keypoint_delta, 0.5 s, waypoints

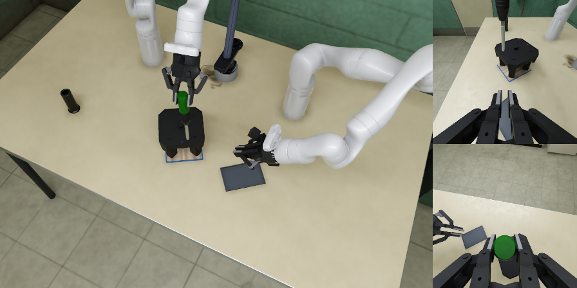R -91 849 676, -12 84 -53, -97 1 24, 31. L 84 1019 594, -73 59 34, 43 1 90, 10. Camera 1987, 0 85 52, 100 -1 0

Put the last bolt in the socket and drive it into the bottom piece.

R480517509469502509529501494 L505477497509512497508513497
